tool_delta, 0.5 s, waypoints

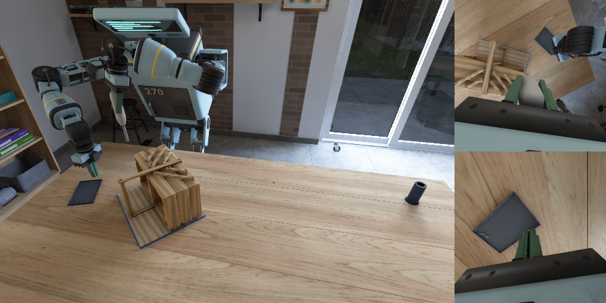R -574 652 837, 0 100 0, 28 0 96, 2. L -393 342 815, -19 97 -14, -60 -1 80, 33. Base. Camera 1468, 0 54 84, 100 0 0

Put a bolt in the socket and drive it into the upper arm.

R499500491500500542503 L553519513500501500467 B500500500
